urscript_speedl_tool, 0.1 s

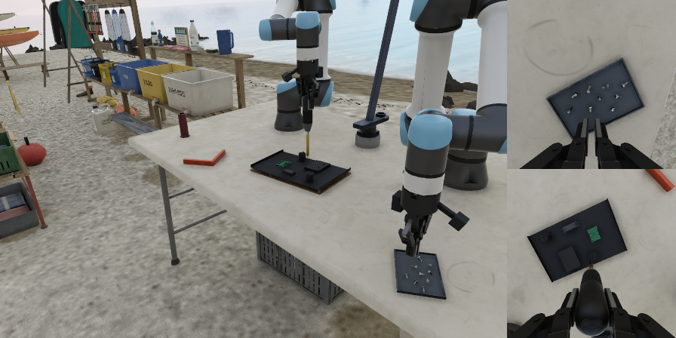R 174 346 1316, 0 100 -1, -39 1 92, 36. L 330 527 694, 0 100 1, -70 0 -71, 8. Camera 590, -2 41 91, 100 6 0

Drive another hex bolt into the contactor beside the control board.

speedl(in_tool([-0.001, -0.001, 0.000, 0.00, 0.00, 0.00]), a=5) # right
rq_move(193) # right
speedl(in_tool([0.002, -0.002, 0.000, 0.00, 0.00, 0.00]), a=5) # left
rq_move(228) # left
